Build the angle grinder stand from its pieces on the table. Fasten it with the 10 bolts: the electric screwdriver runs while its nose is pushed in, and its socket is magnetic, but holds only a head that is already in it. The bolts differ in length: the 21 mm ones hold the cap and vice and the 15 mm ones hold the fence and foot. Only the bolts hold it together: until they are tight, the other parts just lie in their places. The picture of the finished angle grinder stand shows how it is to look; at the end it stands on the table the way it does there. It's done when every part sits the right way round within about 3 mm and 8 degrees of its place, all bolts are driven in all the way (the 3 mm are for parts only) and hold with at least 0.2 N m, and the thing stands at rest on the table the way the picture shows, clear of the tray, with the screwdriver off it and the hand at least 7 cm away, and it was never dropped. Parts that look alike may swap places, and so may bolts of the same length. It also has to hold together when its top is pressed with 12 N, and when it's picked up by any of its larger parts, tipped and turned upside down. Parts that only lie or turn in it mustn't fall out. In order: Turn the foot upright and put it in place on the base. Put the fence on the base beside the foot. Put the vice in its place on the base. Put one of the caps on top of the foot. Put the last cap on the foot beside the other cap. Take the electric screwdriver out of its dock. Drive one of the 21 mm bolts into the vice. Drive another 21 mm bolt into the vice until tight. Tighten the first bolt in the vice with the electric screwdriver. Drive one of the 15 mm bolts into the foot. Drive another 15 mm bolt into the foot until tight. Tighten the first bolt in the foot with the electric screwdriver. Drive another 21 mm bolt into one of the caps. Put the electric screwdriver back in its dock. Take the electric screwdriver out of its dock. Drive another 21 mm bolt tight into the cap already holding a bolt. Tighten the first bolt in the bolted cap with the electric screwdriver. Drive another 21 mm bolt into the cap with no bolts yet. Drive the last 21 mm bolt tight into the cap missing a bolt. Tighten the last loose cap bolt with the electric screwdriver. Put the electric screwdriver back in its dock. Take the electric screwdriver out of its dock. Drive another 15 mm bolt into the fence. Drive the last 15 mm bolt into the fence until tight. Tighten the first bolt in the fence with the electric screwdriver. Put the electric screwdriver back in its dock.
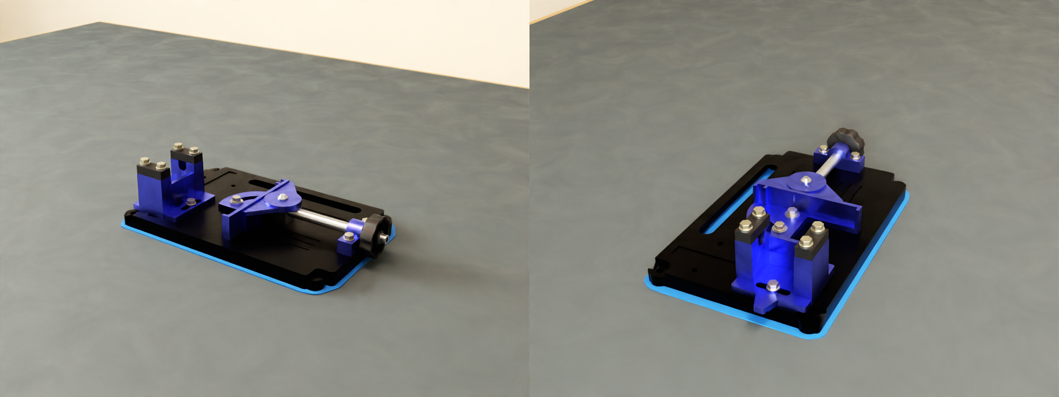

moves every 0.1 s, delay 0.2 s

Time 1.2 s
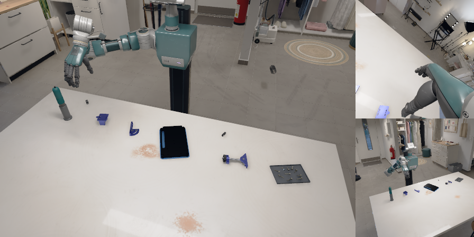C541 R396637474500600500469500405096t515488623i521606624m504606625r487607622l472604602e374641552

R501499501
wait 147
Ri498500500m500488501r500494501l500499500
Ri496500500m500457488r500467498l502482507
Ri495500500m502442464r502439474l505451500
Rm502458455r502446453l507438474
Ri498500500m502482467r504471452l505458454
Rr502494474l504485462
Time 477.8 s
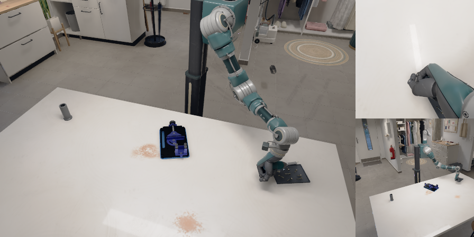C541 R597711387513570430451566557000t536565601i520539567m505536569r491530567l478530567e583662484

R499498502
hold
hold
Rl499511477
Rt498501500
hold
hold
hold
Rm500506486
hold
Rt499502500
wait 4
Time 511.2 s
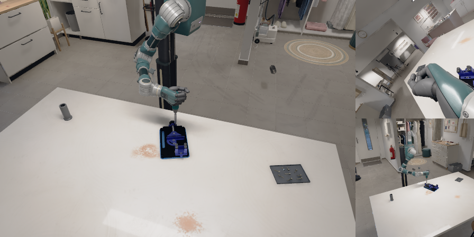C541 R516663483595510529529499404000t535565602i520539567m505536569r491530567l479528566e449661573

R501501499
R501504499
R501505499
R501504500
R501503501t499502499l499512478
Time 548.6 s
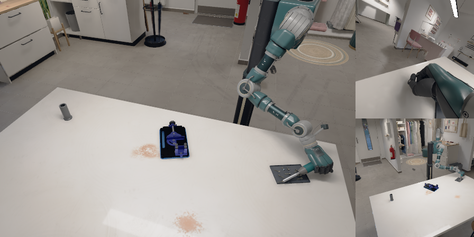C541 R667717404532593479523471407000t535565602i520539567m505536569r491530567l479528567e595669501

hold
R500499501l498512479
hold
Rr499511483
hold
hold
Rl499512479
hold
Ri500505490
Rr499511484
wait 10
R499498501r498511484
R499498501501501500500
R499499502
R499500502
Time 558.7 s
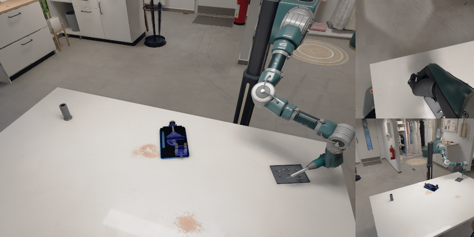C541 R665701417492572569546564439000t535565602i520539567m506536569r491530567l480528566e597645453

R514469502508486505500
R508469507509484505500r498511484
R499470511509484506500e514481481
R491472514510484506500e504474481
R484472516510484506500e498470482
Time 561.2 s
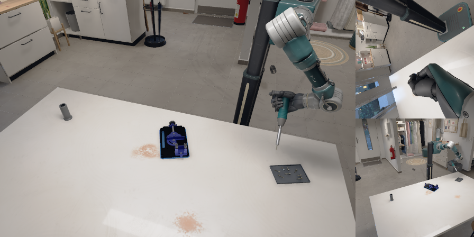C541 R591640446401493510501576564000t535565602i520539567m505536569r491530567l479528566e593561441

R450485510509484504500r498511484
R450486510510484504500
R450487508510483504500
R450489507510483504500
R451491506510483504500
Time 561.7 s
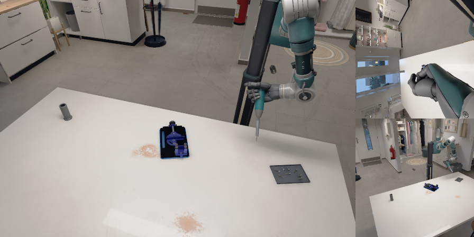C541 R566633449403485480475562574000t535565602i520539567m505536569r491530567l479528566e599549445

R452493506510483504500
R453496506511483504500
R454498506511484504500r499511484
R454498506511484504500
R455499506510484504500
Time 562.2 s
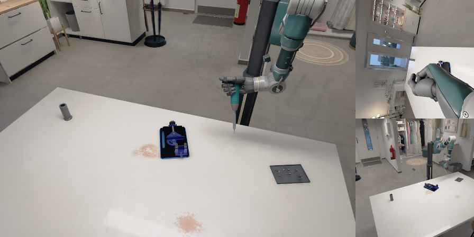C541 R542629450415483450448545573000t535565602i520539567m505536569r491530567l479528566e602550442

R456501506511483504500
R456504506511483504500
R457507506511484504500
R458510507511484504500
R460512508511484504500
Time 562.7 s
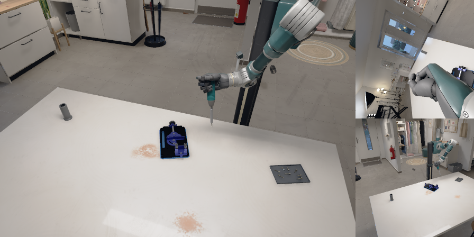C541 R520630451435488425425527561000t535565602i520539567m505536569r491530567l479528566e597567436

R462513509511485504500
R464515510510486504500
R465517511510486504500
R465520513510486503500
R467522513509487503500
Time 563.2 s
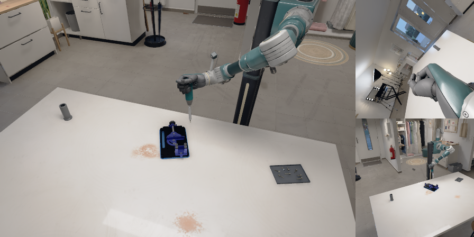C541 R501638454457497410410511542000t535565602i520539567m505536569r491530567l479528566e584592439

R470523513508489503500
R476522511507492503500l499513480
R483520509506494502500
R491519506504496501500
R497519504
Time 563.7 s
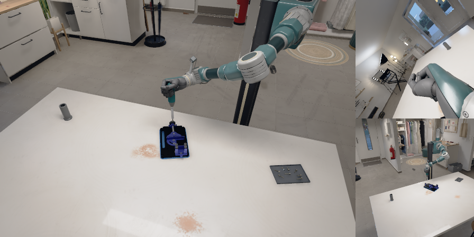C541 R487650458476507403403500524000t535565602i520539567m505536569r491530567l480528566e573612451

R501517502
R502514502
R502509501l498512480
R502505502502501499500
hold
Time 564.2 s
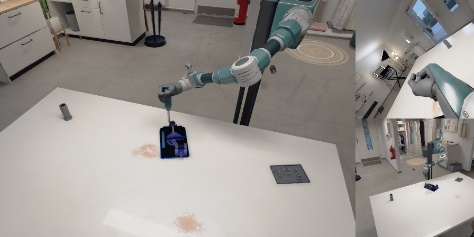C541 R485658459479509403402499521000t535565602i520539567m505536569r491530567l480528566e572616454

hold
R501498500
hold
Rt498501499
hold
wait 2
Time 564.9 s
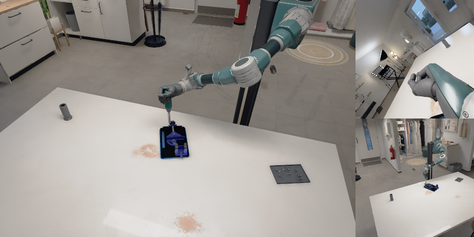C541 R485660460478510403402500522000t535565602i520539567m505536569r491530567l479528566e572617454

hold
hold
Rt499501500
hold
hold
hold
Rr498510484
hold
hold
hold
hold
Rt500502499
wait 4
R502498501
R503499503501500501500
R505500504
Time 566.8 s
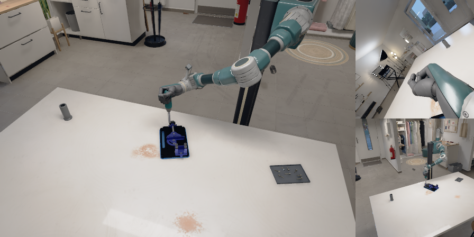C541 R485660460478510403402500522000t535565602i520539567m505536569r491530567l479528566e572617454

R505501504501500501500
R504501502t499502498
R502502501
R501502500r499511484
R501501500
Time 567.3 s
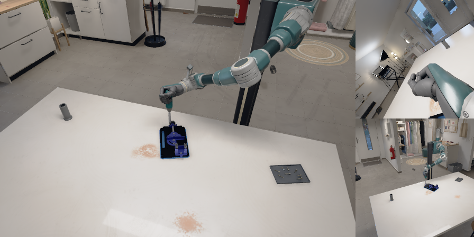C541 R486661461478510403402498522000t535566601i520539567m505536569r491530567l479528566e572618455

R501501500
R501501501t499501500
R501501501501500500500
R502502501
R502502501
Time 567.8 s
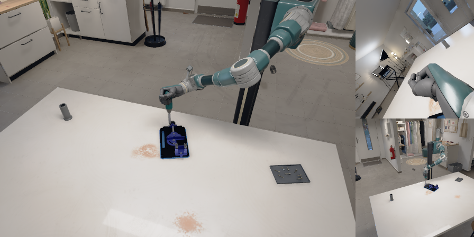C541 R486662461478510403402498522000t535566601i520539567m505536569r491530567l479528566e572618455

R502503501
R501502501
R501502501
R501501500
hold
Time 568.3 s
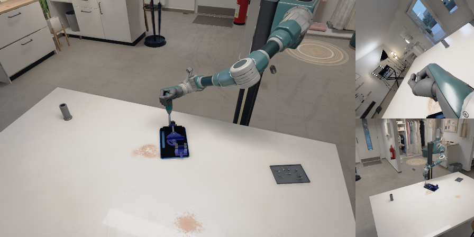C541 R486664461478510403402498522000t535565602i520539567m505536569r491530567l479528566e571620456

R502500500
R502500501
R502500501t498501500
R502500501
R502501500
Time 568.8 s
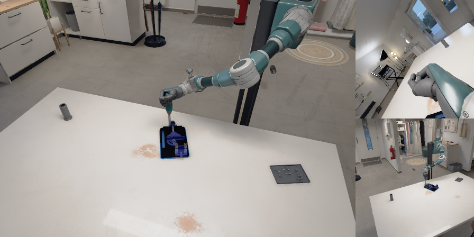C541 R486665461478510403402498522000t535565602i520539567m505536569r491530567l479528566e571620456

hold
R501498501
R501498501t499502499i500505490
hold
hold
hold
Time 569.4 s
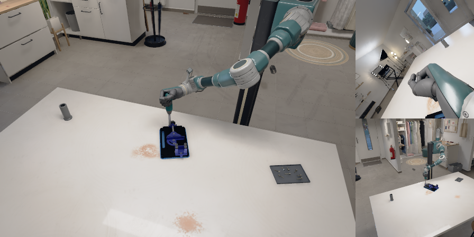C541 R486665461478510403402498522000t535565602i520539567m505536569r491530567l479528566e571620456

hold
hold
hold
Rt499502498
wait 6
Rt499501500
hold
Rr498510483
hold
Rl499513480
hold
hold
R502499500
R502500501500500501500
R502500500
R502500499l498512480
R502500498r499511484
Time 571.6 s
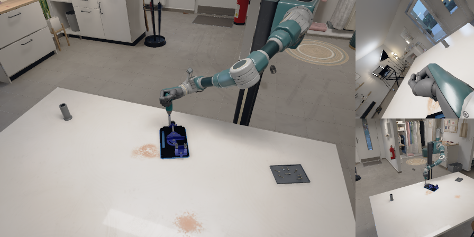C541 R486665461478510403403498522000t535565602i520539567m505536569r491530567l480528566e571620456

R503500499
R503499501
R502499503
R501499503
R499499502
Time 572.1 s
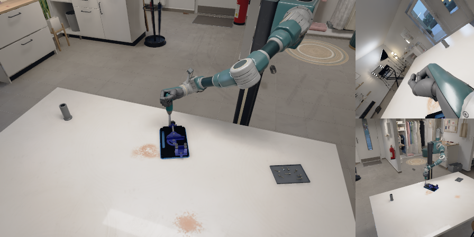C541 R486665461478510403402497522000t535565602i520539566m505536569r491530567l479528566e572620456

R498499500
R499499498t499502499i499505490
R501499498
R503499498
R505500500r498511484
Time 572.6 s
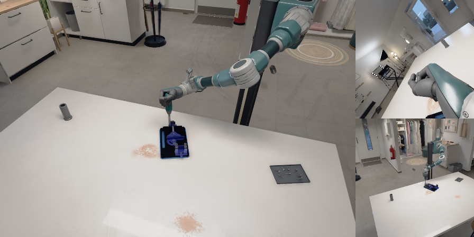C541 R486665461478510403403498522000t535565602i520539567m505536569r491530567l479528566e571620456

R505500502
R503500503
R500500504
R499500503
R500499501
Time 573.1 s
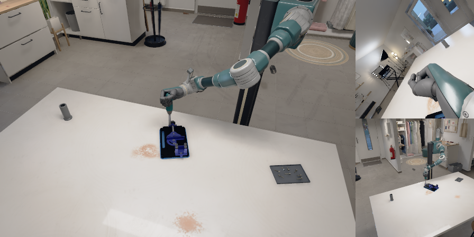C541 R486665461478510403402497522000t535565602i520539566m505536569r491530567l479528566e571620456

R501499499
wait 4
Rt500501498
hold
hold
R501500500
R501501500t499501500
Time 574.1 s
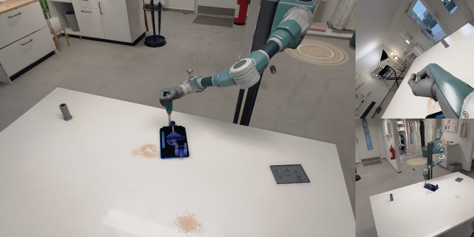C541 R486665461478510403403498522000t535566601i520539567m505536569r491530567l479528566e571620456

R501502500
hold
R502502500499500500500t499501500r499511485
R502502500
R502503500
R502503500498500501500
hold
R502503501
Rt499502500
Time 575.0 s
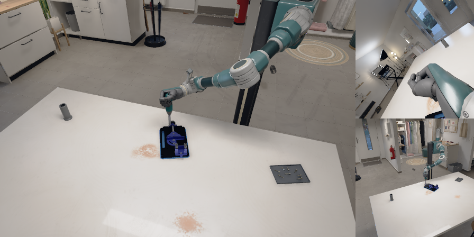C541 R486666461478510403403498522000t535565602i520539567m505536569r491530567l479528566e571620457

Rl499513480
hold
hold
hold
hold
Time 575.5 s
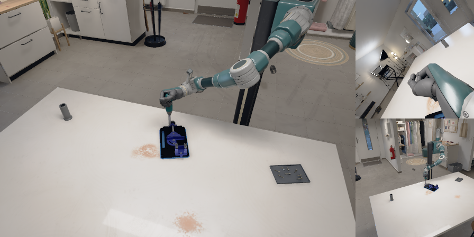C541 R486666461478510403403498522000t535565603i520539567m505536569r491530567l480528566e571621457

Rt499502498l498512480
R502502500
hold
hold
hold
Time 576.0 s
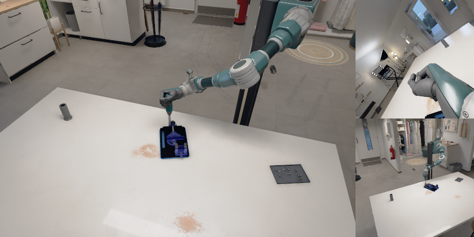C541 R486666461478510403402498522000t535566602i520539567m505536569r491530567l479528566e571621457

hold
hold
hold
R502502500
Rr498511484
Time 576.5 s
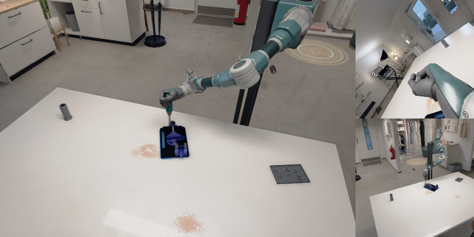C541 R486666461478510403403498522000t535566602i520539567m505536569r491530567l479528566e571621457

R502503500
hold
R502503500
R502503500
Rt498501499
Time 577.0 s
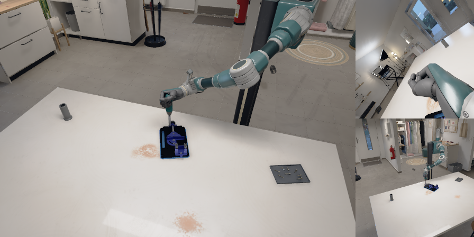C541 R486667461478510403403498522000t535566602i520539567m505536569r491530567l479528566e571621457

R502503500
hold
R502503500
hold
R502503500i500505489
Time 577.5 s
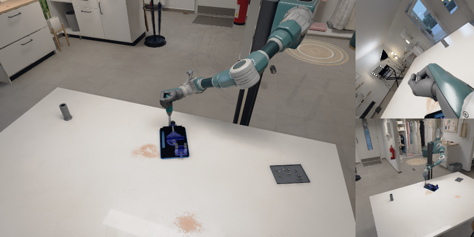C541 R486667461478510403403498522000t535565601i520539567m505536569r491530567l479528566e571621457

hold
R502503500t499501500
hold
hold
hold
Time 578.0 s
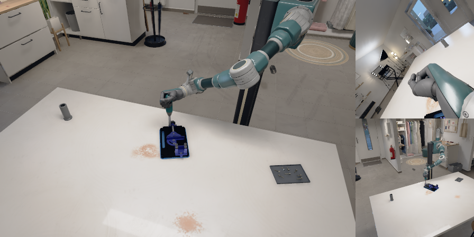C541 R486667461478510403403498522000t535565602i520539566m505536569r491530567l480528566e571621457

Ri500505490m499506485
hold
Re495498505
Re495498505
Rt500502499e495498505
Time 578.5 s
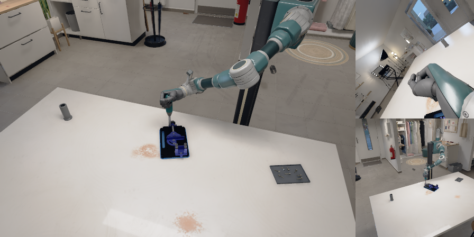C541 R486667461478510403402498522000t535565602i520539566m505536569r491530567l480528566e571621457

Re496499505
Re496499505
Re496498504
R501497501499500500500r499511485
R501491501500500500500t499502498
